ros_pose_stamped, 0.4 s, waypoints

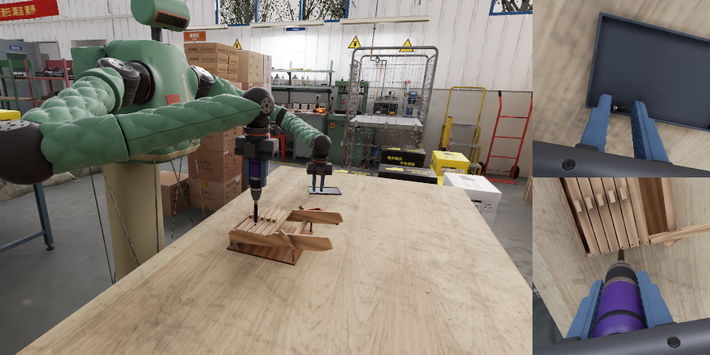R 626 -314 985, 0 1 -100, 100 -3 0, 34. L 683 283 784, 0 0 -100, 94 34 0, 23. Camera 947 -1071 1248, -34 89 -29, 93 37 3
right_pose: {position: {x: 0.6265, y: -0.3136, z: 0.9851}, orientation: {x: -0.717, y: -0.697, z: -0.001, w: 0.004}}
right_gripper: {position: 0.0336}
left_pose: {position: {x: 0.6835, y: 0.2828, z: 0.7843}, orientation: {x: -0.574, y: -0.819, z: 0.001, w: 0.002}}
left_gripper: {position: 0.0228}

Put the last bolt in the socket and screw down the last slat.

right_pose: {position: {x: 0.6264, y: -0.3136, z: 0.9861}, orientation: {x: -0.717, y: -0.697, z: -0.002, w: 0.004}}
right_gripper: {position: 0.0238}
left_pose: {position: {x: 0.6836, y: 0.2835, z: 0.7758}, orientation: {x: -0.574, y: -0.819, z: 0.001, w: 0.002}}
